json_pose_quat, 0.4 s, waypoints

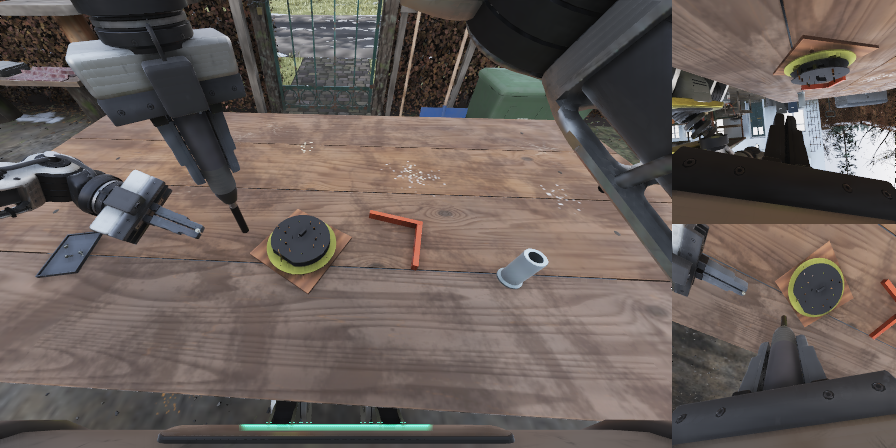R 346 149 279, -1 0 -100, 58 -81 -1, 31. L 365 253 129, -17 -89 -43, 90 -32 31, 2. Base. Head 0 50. Camera 117 1 442, 64 0 -77, 0 -100 0
{"right": {"position": [0.346, 0.149, 0.279], "rotation": [0.002, -0.953, -0.304, 0.003], "gripper": 0.031}, "left": {"position": [0.365, 0.253, 0.129], "rotation": [0.407, 0.733, 0.420, -0.347], "gripper": 0.002}, "base": [0.000, 0.000, 0.000], "head": [0.000, 0.874]}

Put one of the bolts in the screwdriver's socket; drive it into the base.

{"right": {"position": [0.346, 0.147, 0.278], "gripper": 0.021}, "left": {"position": [0.353, 0.181, 0.125], "rotation": [0.399, 0.609, 0.500, -0.469], "gripper": 0.003}, "head": [-0.001, 0.872]}
